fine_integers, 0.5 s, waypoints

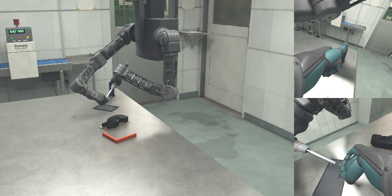R 383 -15 55, -50 -45 -74, -57 81 -11, 0, tips 19 41 106, 20 54 108, 6 45 63, -10 43 55. L 187 -126 129, -64 -29 -72, -44 90 3, 0, tips 67 -94 79, 21 -37 74, 5 -33 67, -11 -32 63. Base. Camera 1125 1814 700, -48 -82 -30, -86 51 -1
38275,-1453,5535,6908,-23424,4140,0,1877,4075,10620,1954,5382,10792,650,4454,6316,-1000,4285,5536,18693,-12593,12866,5473,-23136,1861,0,6716,-9402,7925,2145,-3661,7394,494,-3319,6715,-1102,-3183,6303,0,0,0

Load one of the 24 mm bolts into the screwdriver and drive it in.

38291,-1427,5545,6908,-23424,4141,0,1943,4959,10204,2133,4276,9899,647,4469,6362,-1001,4290,5575,19138,-12388,13130,5516,-23030,1719,0,6508,-9550,7985,2179,-3715,7010,485,-3612,6287,-1122,-3432,5998,-2,0,0
